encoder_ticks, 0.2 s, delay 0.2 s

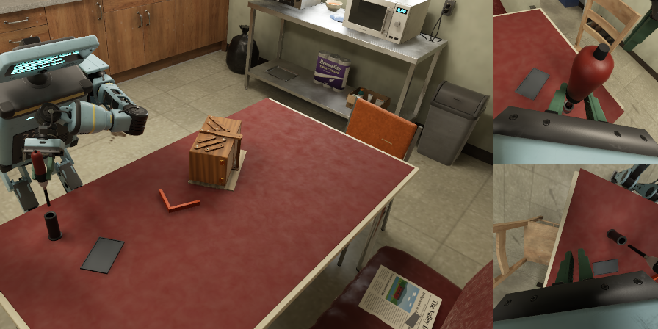R joints 136 62 -83 100 101 -109 6, 487 -364 283, 1 0 -100, -56 83 -1, 11. L joints 116 -2 -72 107 48 -85 60, 454 -180 271, 55 -51 -67, -68 -73 0, 33. Torso joints 361. Base. Camera 1632 -580 1174, -51 62 -59, 73 68 8
3596,2748,1104,3186,3201,810,2121,11,3363,2027,1223,3265,2592,1082,2729,33,361,0,0,2048

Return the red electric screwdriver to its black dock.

3595,2746,1104,3183,3201,810,2120,11,3363,2027,1224,3264,2592,1083,2728,23,361,2,0,2048
